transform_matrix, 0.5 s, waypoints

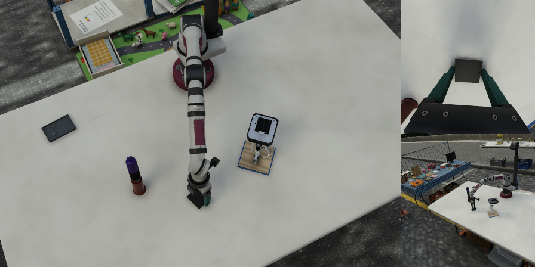R 501 -221 14, 0 0 -100, 95 30 0, 64. Camera 1059 -482 1519, -45 22 -87, 45 90 -1
matrix: -0.301 0.954 -0.001 0.501 0.954 0.301 -0.002 -0.221 -0.002 -0.001 -1.000 0.014; gripper: 0.064

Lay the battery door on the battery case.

matrix: -0.299 0.954 -0.001 0.501 0.954 0.299 -0.002 -0.221 -0.002 -0.002 -1.000 0.027; gripper: 0.054
